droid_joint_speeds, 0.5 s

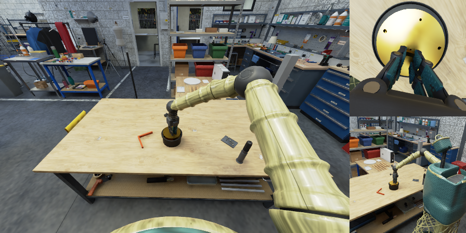R joints 108 8 43 80 -59 -53 -157, 827 35 116, 0 0 -100, 51 -86 0, 18. Torso joints 703. Base. Camera 137 2 804, 79 2 -61, 3 -100 0

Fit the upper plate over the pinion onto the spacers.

[-0.01, -0.01, -0.02, 0.02, -0.02, 0.03, 0.02, 0.93, 0.000, 0.000, 0.000, 0.000]
